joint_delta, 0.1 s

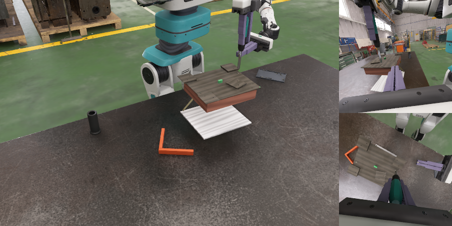R joints 109 26 -91 91 -76 95 -118, 480 -95 334, 8 0 -100, -7 100 0, 27. L joints 40 52 -65 104 -34 41 -94, 399 11 214, 0 -99 -14, -100 0 0, 2. Torso joints 391. Base. Camera 1111 -1067 802, -60 54 -59, 67 74 0

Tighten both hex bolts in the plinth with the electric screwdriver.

R501500500499501501500473 L500500500500500500500498 B500500500
